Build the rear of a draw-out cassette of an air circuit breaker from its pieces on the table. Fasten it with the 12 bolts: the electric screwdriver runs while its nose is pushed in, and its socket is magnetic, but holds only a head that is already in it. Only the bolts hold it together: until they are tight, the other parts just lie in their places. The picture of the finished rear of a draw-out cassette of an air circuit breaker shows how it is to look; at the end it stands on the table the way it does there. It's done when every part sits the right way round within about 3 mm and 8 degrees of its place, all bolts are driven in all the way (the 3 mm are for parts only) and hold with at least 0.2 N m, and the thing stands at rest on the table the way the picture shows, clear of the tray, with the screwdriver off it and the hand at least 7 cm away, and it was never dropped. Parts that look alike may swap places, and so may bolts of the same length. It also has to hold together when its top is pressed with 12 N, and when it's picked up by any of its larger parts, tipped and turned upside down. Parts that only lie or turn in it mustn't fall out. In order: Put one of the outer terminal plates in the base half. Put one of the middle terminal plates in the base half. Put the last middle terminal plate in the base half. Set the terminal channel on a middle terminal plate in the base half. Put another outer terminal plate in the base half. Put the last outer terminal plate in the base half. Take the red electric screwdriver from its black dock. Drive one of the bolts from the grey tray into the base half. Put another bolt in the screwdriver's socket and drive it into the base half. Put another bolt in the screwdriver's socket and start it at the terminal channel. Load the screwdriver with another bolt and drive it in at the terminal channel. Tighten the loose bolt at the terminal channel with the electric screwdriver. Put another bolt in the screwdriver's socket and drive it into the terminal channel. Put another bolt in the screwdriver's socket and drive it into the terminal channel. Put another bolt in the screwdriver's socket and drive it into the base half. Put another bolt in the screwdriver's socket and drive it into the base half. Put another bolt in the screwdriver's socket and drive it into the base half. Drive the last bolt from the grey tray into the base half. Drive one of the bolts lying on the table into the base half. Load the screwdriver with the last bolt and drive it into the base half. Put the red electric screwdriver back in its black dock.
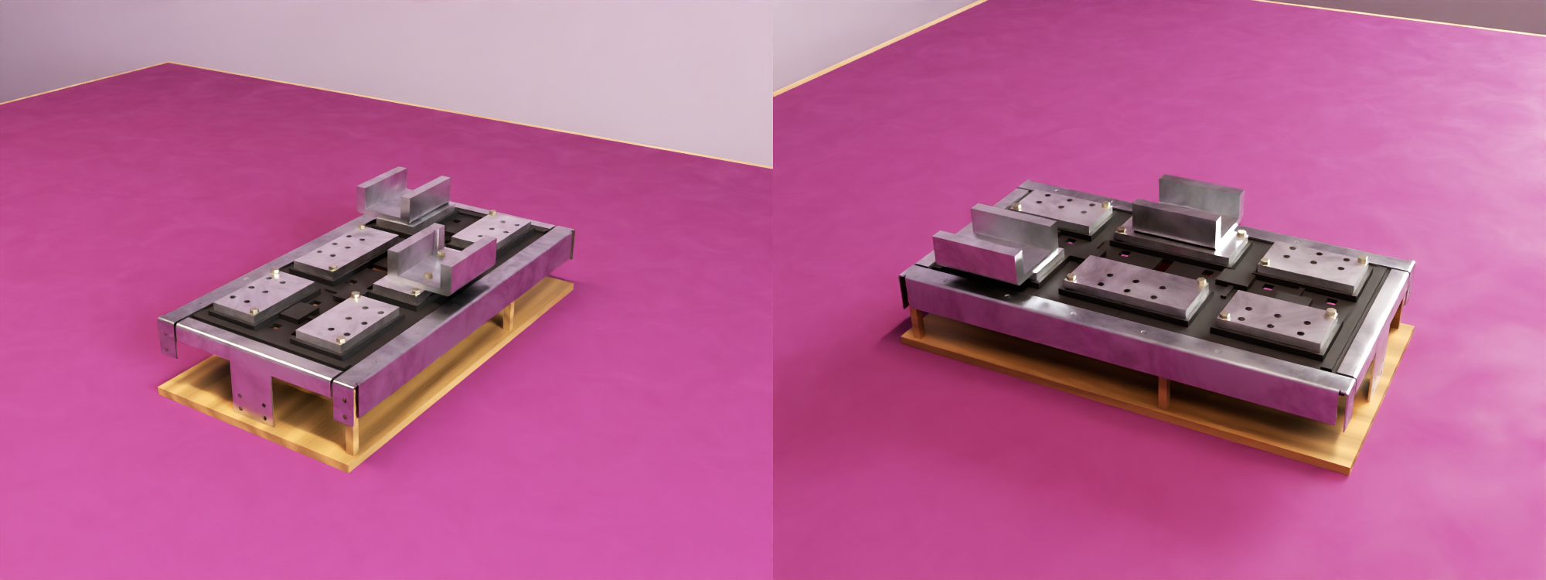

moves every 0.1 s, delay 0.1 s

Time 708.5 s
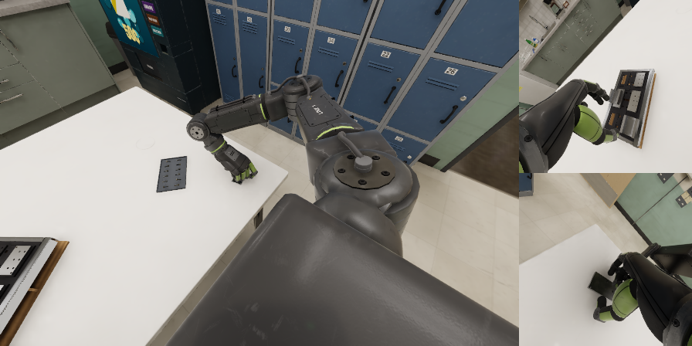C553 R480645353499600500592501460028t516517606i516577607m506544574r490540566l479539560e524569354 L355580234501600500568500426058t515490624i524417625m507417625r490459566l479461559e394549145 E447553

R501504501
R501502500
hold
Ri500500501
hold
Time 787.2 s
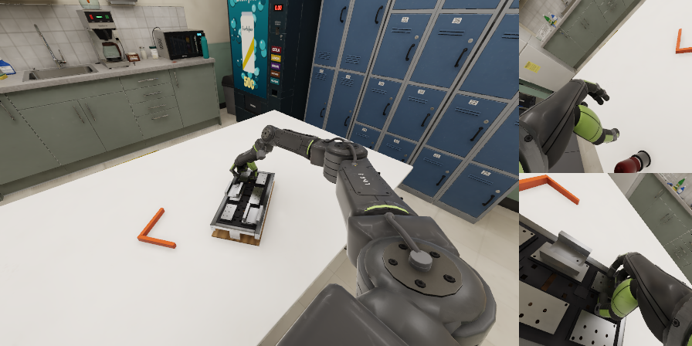C540 R482635404498600491403500523018t517524607i517570608m506545562r490543556l479541551e548572344 L359583260500600500551500414058t515490624i524417625m507417625r490459566l479461560e378554166 E459539

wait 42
Rt500508497i501493497
Rt500503499i500497499
Rt500499500i500501500
Rt500496500i500503500
Rt499495500i499505500
Rm500499503r500499503l500499502
Rt500498500m500499507r500498506l500498504
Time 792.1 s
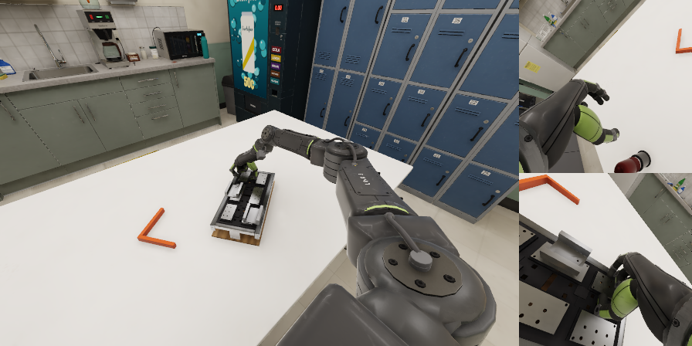C539 R482635404498600491403501523021t516522606i517572607m506545562r490543555l479541551e548572344 L359583260501600500551500414058t515490624i524417625m507417625r490459566l479461560e378554166 E459539

Rm500498508r500497507l500497505
Rm500499507r500498506l500498505
Rt500499500m500500505r500499505l500500505
Rr500500503
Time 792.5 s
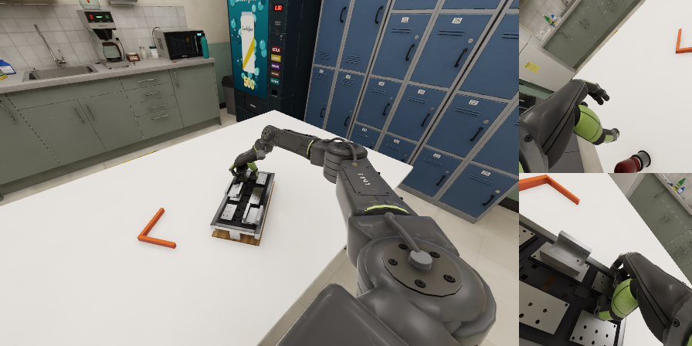C539 R482635404498600491403501523025t516519606i516575607m506543570r490540562l479539556e548572344 L359583260501600500551500414058t515490624i524417625m507417625r490459566l479461560e378554166 E459539

Rm500501502
Rl500500501
Rm500500501r500500501
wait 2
R501495499
R501490499
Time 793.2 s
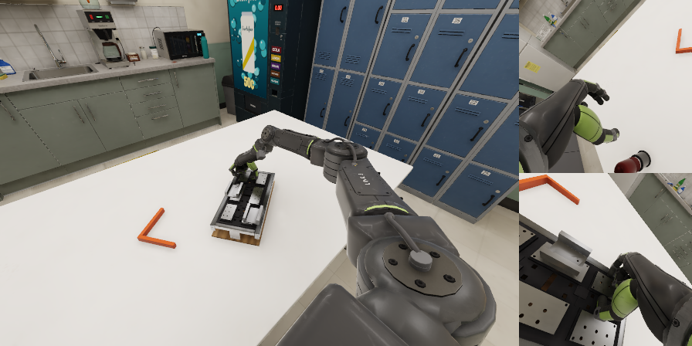C540 R482635403498600491403501523026t516519607i516575607m506543574r490540566l479539559e548572344 L359583260501600500551500414058t515490624i524417625m507417625r490459566l479461560e378554166 E459539

R500481495501502500500
R500473490501504500500e518483499
R501465484501507500500
R501460479501509499500
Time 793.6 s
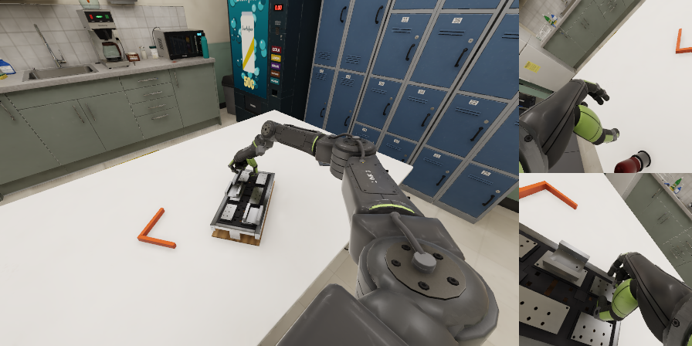C540 R482628402498600492404500526026t516519607i516575607m506543574r490540566l479539559e553567344 L359583260501600500551500414058t515490624i524417625m507417625r490459566l479461560e378554165 E459539

R501459474502509499500
R501460472502510499500
R501461470502510499500
R501462469501510499500
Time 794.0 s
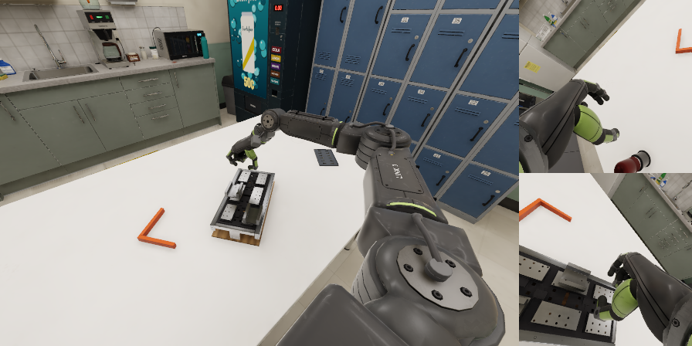C539 R482611392498600496408500539026t516519607i516575607m506543574r490540566l479539559e565559340 L359584260501600500551500414058t515490624i524417625m507417625r490459566l479461560e378554166 E459539

R501463468501510499500
R500463467501510499500
R500465469502510500500
R500468473502510500500e505489496
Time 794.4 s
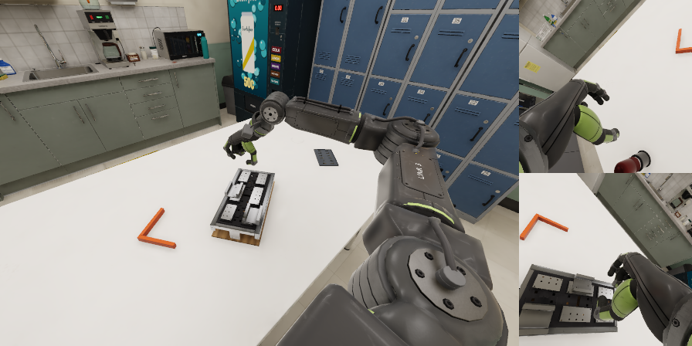C539 R482595378499600499415500553026t516519607i516575607m506543574r490540566l479539559e573555337 L359584261501600500551500414058t515490624i524417625m507417625r490459566l479461560e378554166 E459539

R500475480501508499500
R501483487500505499500
R501491493500503500500
hold
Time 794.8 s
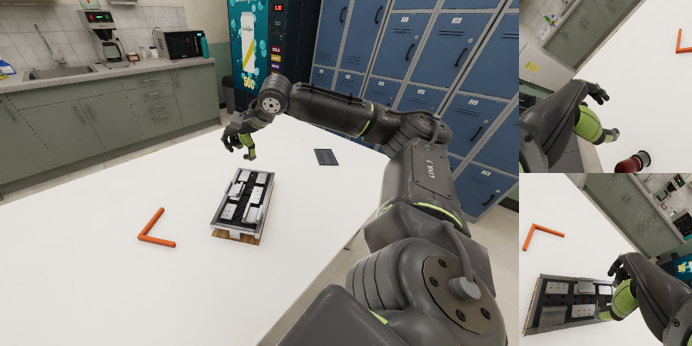C539 R482584370499600501422499562026t516519607i516575607m506543574r490540566l479539559e574551336 L359583261501600500551500414058t515490624i524417625m507417625r490459566l479461560e378554166 E459539

hold
R500499500
hold
hold
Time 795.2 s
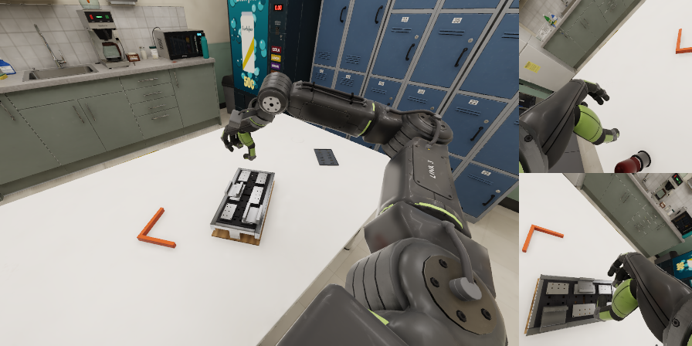C539 R482583369499600501423499563026t516519607i516575607m506543574r490540566l479539559e574551336 L359583261501600500551500414058t515490624i524417625m507417625r490459566l479461560e378554166 E459539

hold
hold
hold
hold
R501499499
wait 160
E508501
E526503
E554505
E584509
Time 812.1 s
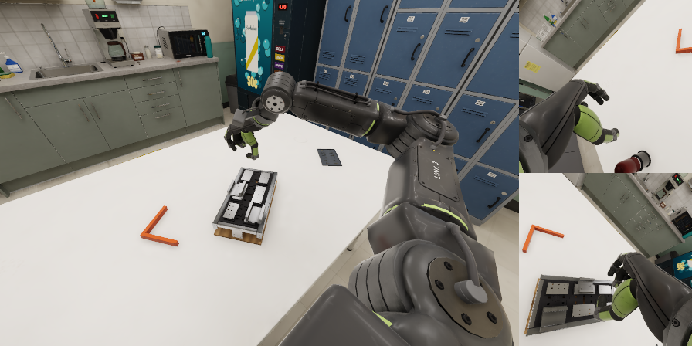C540 R487583370499600501425499566026t516519607i516575607m506543574r490540566l479539559e578550333 L360583265501600500548500413058t515490624i524417625m507417625r490459566l479461560e376554170 E461539

E612512
E636514
E653516
E662517
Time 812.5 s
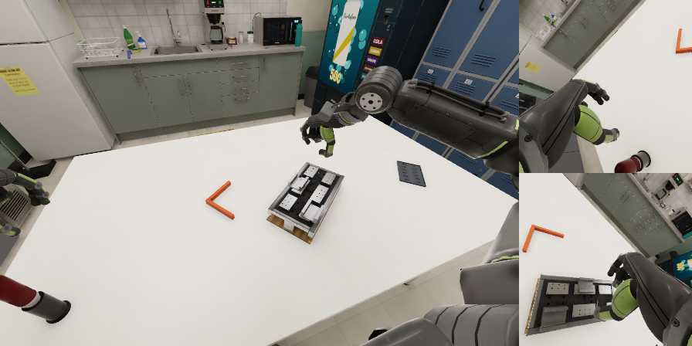C542 R546582361500600501459499591026t516519607i516575607m506543574r490540566l479539559e614549290 L388582318500600500508500400058t515490624i524417625m507417625r490459566l479461560e363553225 E485542

E663517
E656516
E641515
E619513
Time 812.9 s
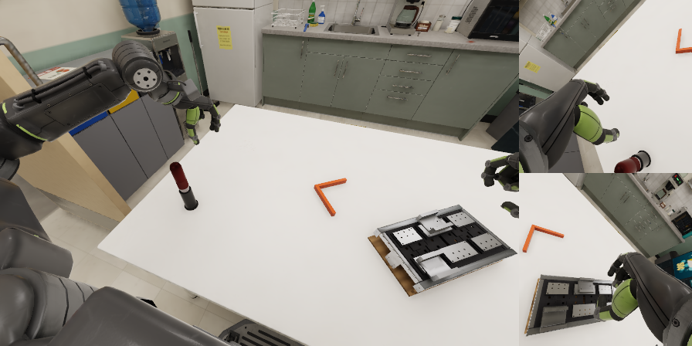C546 R620581299501600501527499596026t516519607i516575607m506543574r490540566l479539559e626548201 L471580368500600499442500419058t515490624i524417625m507417625r490459566l479461560e392552312 E525546

E591510
E559506
hold
hold
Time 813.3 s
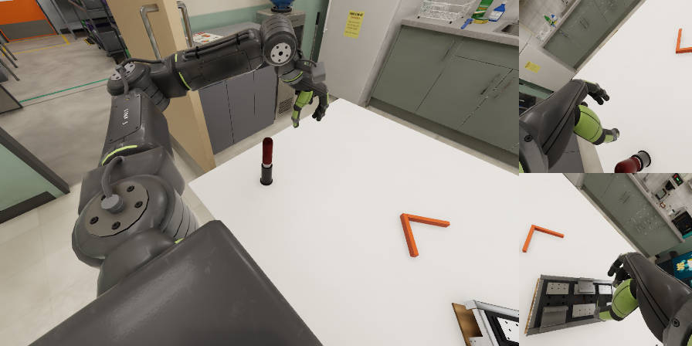C549 R638580239501600501566499575026t516519607i516575607m506543574r490540566l479539559e601547148 L533579366500600499412500452058t515490624i524417625m507417625r490459566l479461560e438551350 E551549

hold
hold
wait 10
L498498499
L495497499500502500500
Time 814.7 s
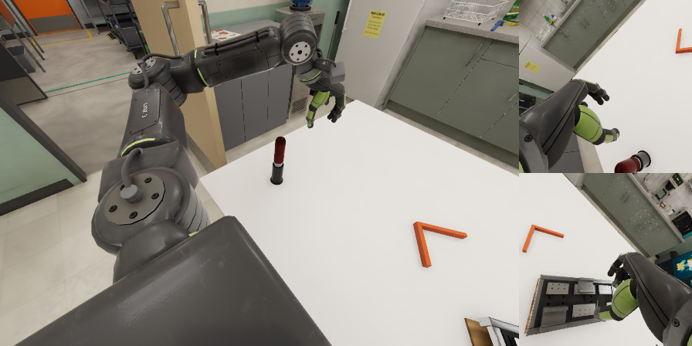C549 R638580233501600501569499572026t516519607i516575607m506543574r490540566l479539559e598547143 L539579364500600499410500456058t515490624i524417625m507417625r490459566l479461560e444550352 E553549

L487496500500505501500
L478498501500509501500
L469502501500512502500
L462507501500514502500
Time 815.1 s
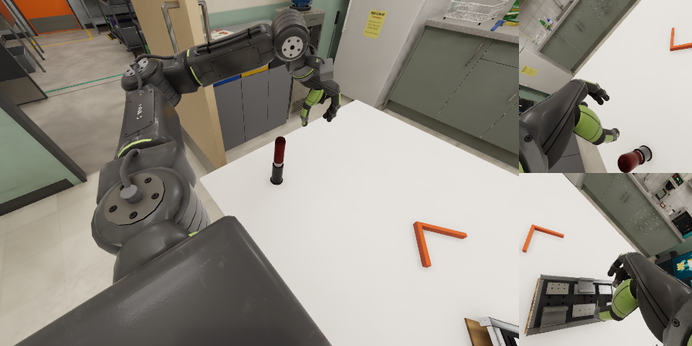C549 R638580233501600501569499572026t516519607i516575607m506543574r490540566l479539559e597547143 L534579364499600500407499462058t515490624i524417625m507417625r490459566l479461560e439551351 E553549

L462513501500515502500
L466517500500514502500
L474517501500511502500
L481514501500508501500
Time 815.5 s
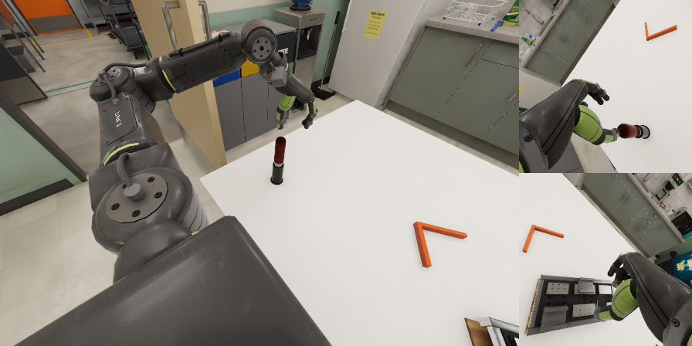C549 R638580233501600501569499572026t516519607i516575607m506543574r490540566l479539559e598547143 L519584365496600501402496482058t515490624i524417625m507417625r490459566l479461560e426553344 E553549

L490508501500504501500
L496503500
hold
hold
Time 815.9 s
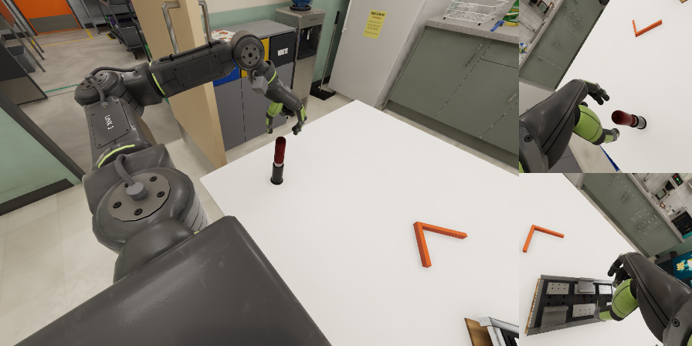C549 R638580233501600501569499572026t516519607i516575607m506543574r490540566l479539559e598547143 L514588365494600501401495490058t515490624i524417625m507417625r490459566l479461560e422553342 E553549

hold
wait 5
L499501499500501500500
L499505499
L498511499
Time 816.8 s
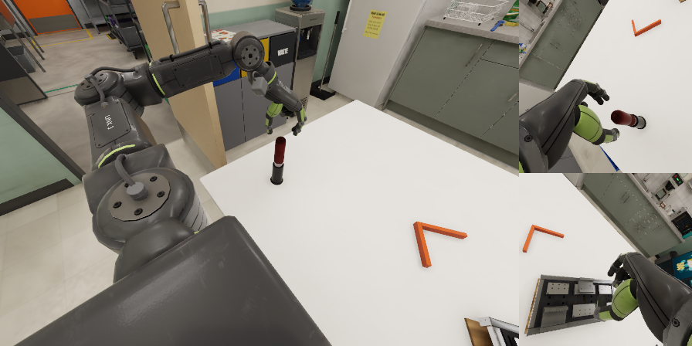C549 R638580233501600501569499572026t516519607i516575607m506543574r490540566l479539559e598547143 L514589365494600501401494491058t515490624i524417625m507417625r490459566l479461560e422553342 E553549

L498518498
L499523498
L499527499
L499529500
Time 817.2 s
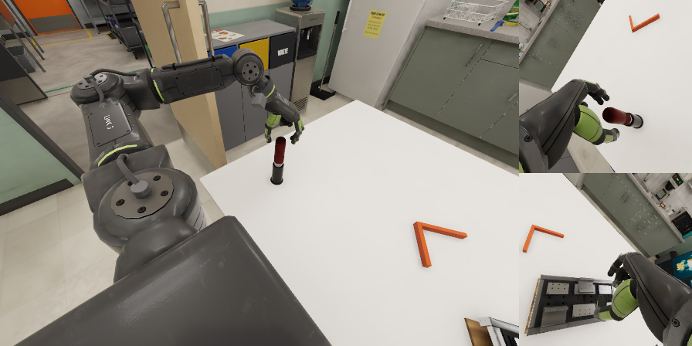C549 R638580233501600501569499572026t516519607i516575607m506543574r490540566l479539559e598547143 L513598365494600501401494491058t515490624i524417625m507417625r490459566l479461560e421553341 E553549

L500531499
L501529499
L500524499
L499518500
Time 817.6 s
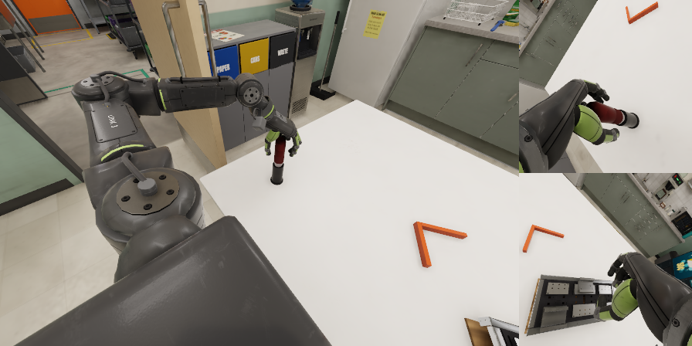C549 R638580233501600501569499572026t516519607i516575607m506543574r490540566l479539559e598547143 L513611365494600501401494491058t515490624i524417625m507417625r490459566l479461560e421554341 E553549

L500512500
L500507499
L500504499
L499502499
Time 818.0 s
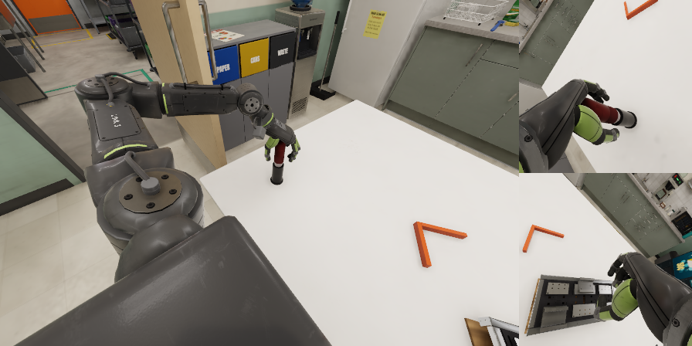C549 R638580233501600501569499572026t516519607i516575607m506543574r490540566l479539559e598547143 L514616365494600501401494491058t515490624i524417625m507417625r490459566l479461560e422554341 E553549

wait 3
L499501500
Lt499500500i500501500
Lt500499500
Lm500501500
L499502499t500497500i500501500
Lt500491500i499504500m500504500r500500498l500500498
Lt501485499i499507500m500507499r500500497
L499501500t501484498i499508499m500507499l501500497
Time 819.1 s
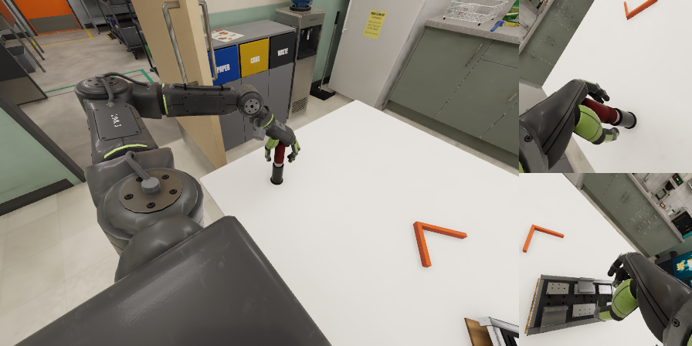C549 R638580233501600501569499572026t516519607i516575607m506543574r490540566l479539559e598547144 L514616365495600501401495491053t515487624i524419626m507418625r490459566l479461559e422554341 E553549

Lt501492498i500503499m500503499r500500497l501499497
L499502500t499505501i501500500m500500501r500500502l500500502
Lt499507501r500500502l500500502
Lt499507501r500501503
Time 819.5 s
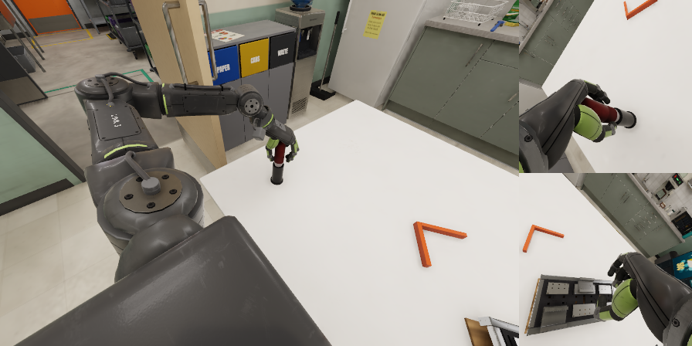C549 R638580233501600501569499572026t516519607i516575607m506543574r490540566l479539559e598547144 L513616365495600501401495490038t516478623i523425625m507424624r490459562l479460556e422554341 E553549

Lt499505500r500500502l500500501
hold
Lt499501500
Lt500500501i500505500m500505500
Lt500499500
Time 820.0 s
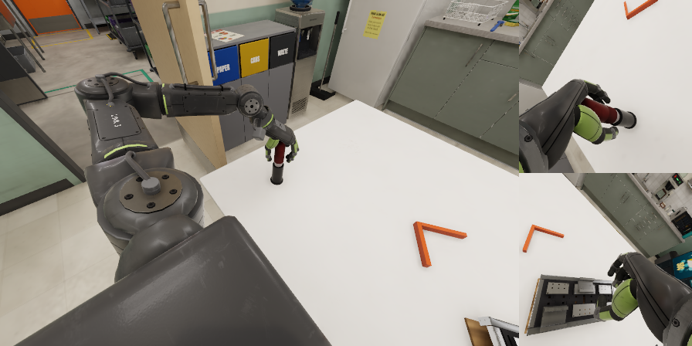C549 R638580233501600501569499572026t516519607i516575607m506543574r490540566l479539559e598547144 L513616365495600501401495490047t515486624i524424625m507424625r490460566l479461559e422554341 E553549

Lt501498500i499500500m500501500
Lt501493499i499500500m500500499r500500499
Lt501488498i499502499m500502498r500500497l500500498
Lt501483497i500507499m499506498
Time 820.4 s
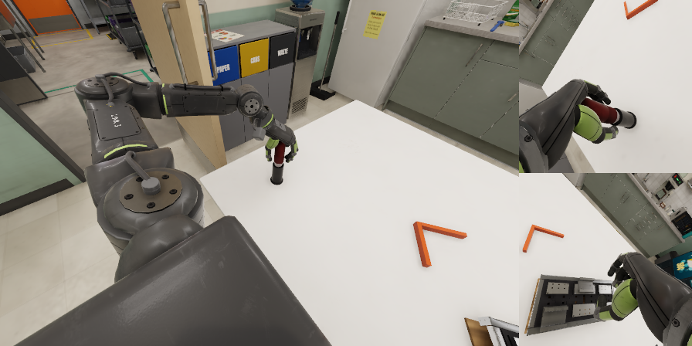C549 R638580233501600501569499572026t516519607i516575607m506543574r490540566l479539559e598547144 L513616365495600501401495490043t515484624i523426625m507427625r490459566l479461559e422554341 E553549

Lt501486498i500506499r500500497l501500497
Lt501486497i500507499m500507499r500500497
Lt501486497i500506499m500506499l501500498
Lt500488498m500504500r500500497l500500498
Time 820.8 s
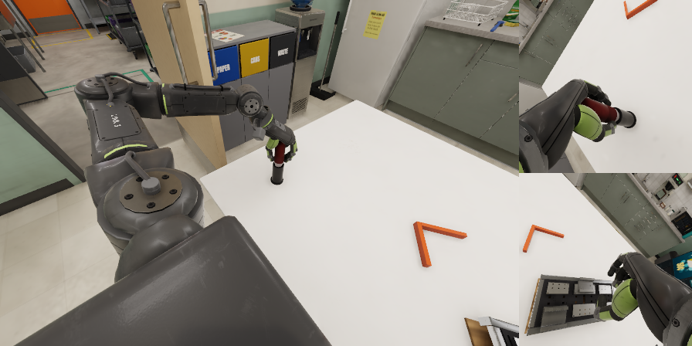C549 R638580233501600501569499572026t516519607i516575607m506543574r490540566l479539559e598547144 L513616365494600501401495490028t516476623i523432624m506432623r490459562l479461556e422554341 E553549

Ll500500498
Lt500487497i499504499r500499497l500500498
Lt501486497r500499497l500500498
Ll500499498
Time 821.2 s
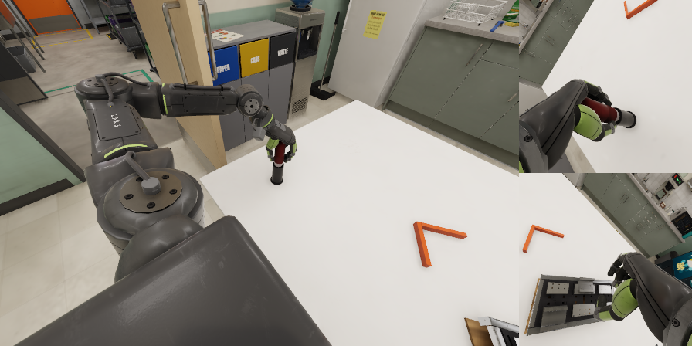C549 R638580233501600501569499572026t516519607i516575607m506543574r490540566l479539559e598547144 L513616365494600501401494490027t516476624i524433624m506433624r490459559l479461554e422554341 E553549

Lr500499498
hold
Lm500504499r500499499l500499499
Lr500499499
hold
Ll500499500
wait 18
Lm500504498
hold
hold
L500501500
L500500500
L500497500
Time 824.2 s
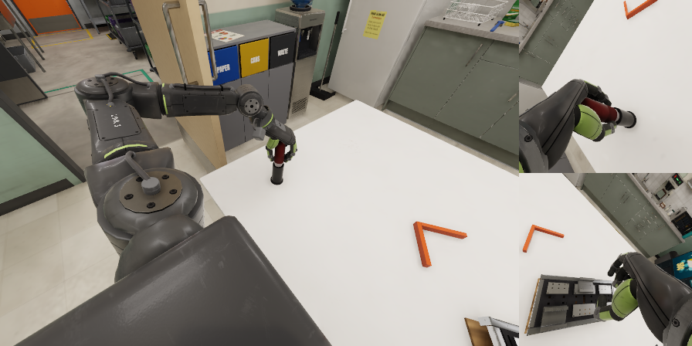C549 R638580233501600501569499572026t516519607i516575607m506543574r490540566l479539559e598547144 L513616365494600501401494490027t516476624i523433625m506434624r490457556l478458551e422554341 E553549

L500491500
L501483500
L500474499
L499466498
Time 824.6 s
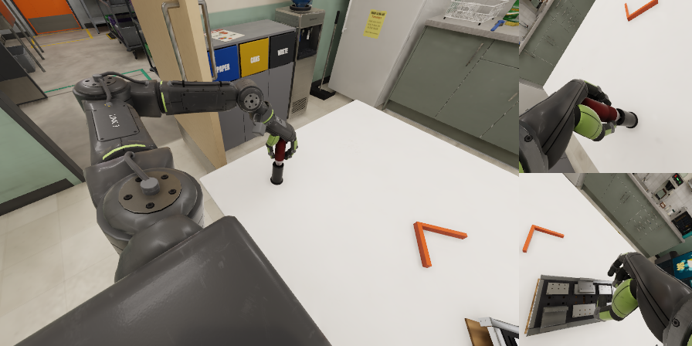C549 R638580233501600501569499572026t516519607i516575607m506543574r490540566l479539559e598547143 L513612365494600501401494491027t516475624i523432625m506433624r490457556l478458551e421554341 E553549

L500462498
L504462496
L511464491500502500500
L518466485500504500500
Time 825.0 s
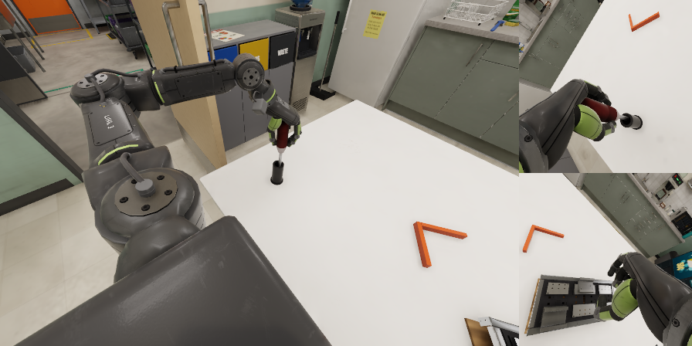C549 R638580233501600501569499572026t516519607i516575607m506543574r490540566l479539559e598547143 L514597364494600501401495491027t516475624i523432625m506433624r490457556l478458551e421553341 E553549

L527471477500505500500
L533476471500505500500
L537480469500506500500
L537482470500506500500
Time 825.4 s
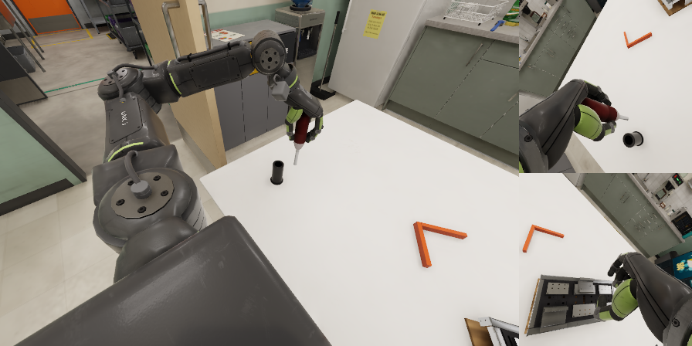C549 R638580233501600501569499572026t516519607i516575607m506543574r490540566l479539559e598547143 L524587355494600502400494497027t516475624i523432625m506433624r490457556l478458551e430553347 E553549

L537484469500506500500
L538484467500506499500
L539485467500506499500
L538485467500505499500
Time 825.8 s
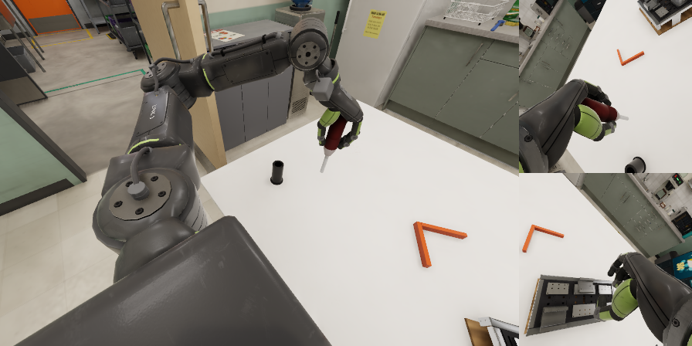C549 R638580233501600501569499572026t516519607i516575607m506543574r490540566l479539559e598547143 L543579340495600502400495507027t516475624i523432625m506433624r490457556l478458551e448553353 E553549

L537485467500505500500
L536485468500506500500
L535486467500507500500
L534487467500506499500
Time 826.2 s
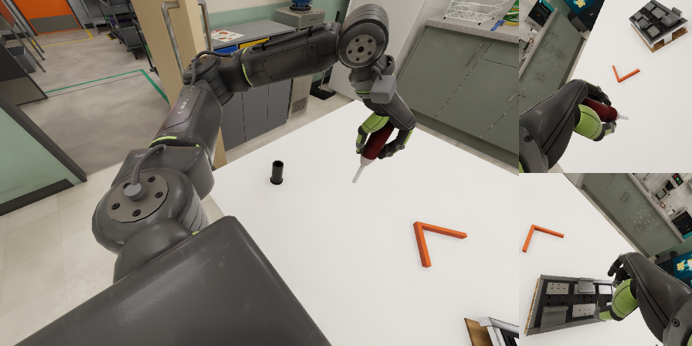C549 R638580233501600501569499572026t516519607i516575607m506543574r490540566l479539559e597547143 L559574326495600502401494516027t516475624i523432625m506433624r490457556l478458551e469550356 E553549

L532489471500506499500
L528490476500505499500
L519493483500503499500
L510495491500502499500
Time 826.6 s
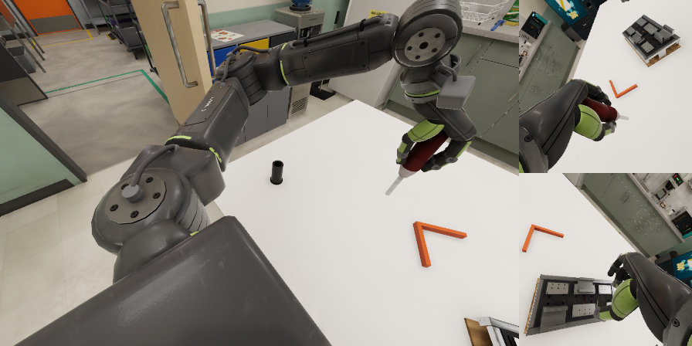C549 R638580233501600501569499572026t516519607i516575607m506543574r490540566l479539559e597547143 L573570315495600503403494524027t516475624i523432625m506433624r490457556l478458551e487548353 E553549

L503496497
L500497499
hold
hold
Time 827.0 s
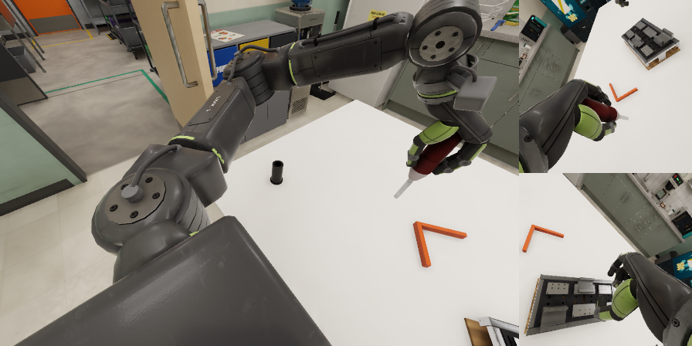C549 R638580233501600501569499572026t516519607i516575607m506543574r490540566l479539559e597547143 L575569313496600503403495525027t516475624i523432625m506433624r490457556l478458551e491547352 E553549

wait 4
B500497500
B500492500
B500486500
B500481500
